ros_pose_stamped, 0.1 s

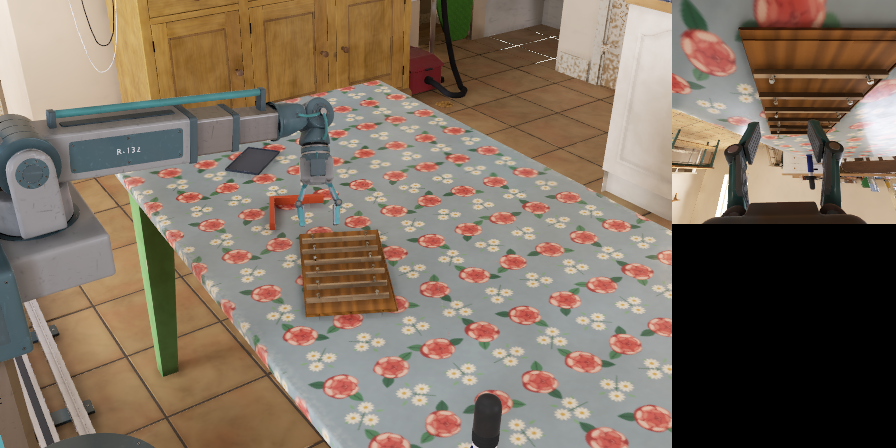R 596 -100 81, -26 -51 -82, 91 -42 -3, 60. Base. Camera -124 -1386 914, 44 75 -50, 86 -52 -2
pose: {position: {x: 0.5957, y: -0.0999, z: 0.0808}, orientation: {x: 0.799, y: 0.519, z: -0.262, w: 0.152}}
gripper: {position: 0.0602}
base: {forward: 0.0000, left: 0.0000, turn_left: 0.000}

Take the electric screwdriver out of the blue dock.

pose: {position: {x: 0.5806, y: -0.1591, z: 0.0998}, orientation: {x: 0.789, y: 0.548, z: -0.243, w: 0.133}}
gripper: {position: 0.0603}
